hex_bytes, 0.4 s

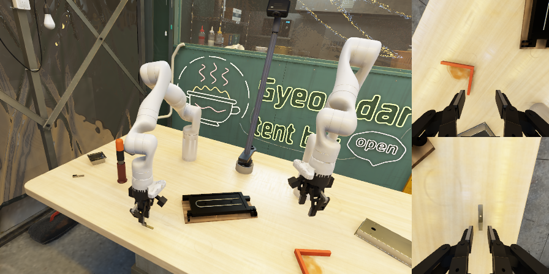R -184 672 702, 0 100 1, -37 1 -93, 26. L 397 524 644, 0 100 0, -19 0 98, 54. Camera 1484, 3 42 91, 100 -8 0

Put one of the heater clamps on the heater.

8007FF8EE8018007F2B278008008008008008005DE
